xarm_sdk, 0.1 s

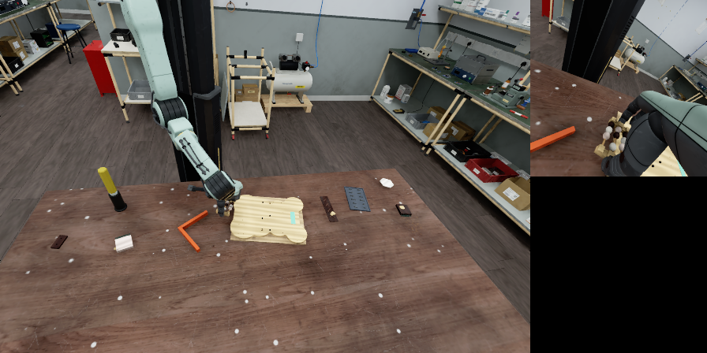R 210 339 847, 3 -3 -100, -99 -12 -2, 46, tips 20 12 149, 20 99 150, 8 54 76, -14 52 67. Base. Camera 764 637 1592, -71 -19 -68, -34 94 9
arm.set_servo_cartesian([209.7, 339.4, 846.6, -178.8, -2.2, -83.1])
arm.set_gripper_position(342)
arm.move_thumb(20.1, 11.5, 148.6)
arm.move_index(19.7, 99.5, 150.0)
arm.move_middle(8.1, 54.3, 75.5)
arm.move_ring(-13.8, 51.5, 67.2)
base.move(0.0, 0.0, 0.0)

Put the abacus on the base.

arm.set_servo_cartesian([191.2, 371.5, 842.9, -179.5, -0.6, -75.1])
arm.set_gripper_position(231)
arm.move_thumb(20.8, 24.6, 147.7)
arm.move_index(20.7, 87.4, 149.5)
arm.move_middle(8.2, 54.3, 75.5)
arm.move_ring(-13.7, 51.0, 67.3)
base.move(0.1, 0.0, 0.0)
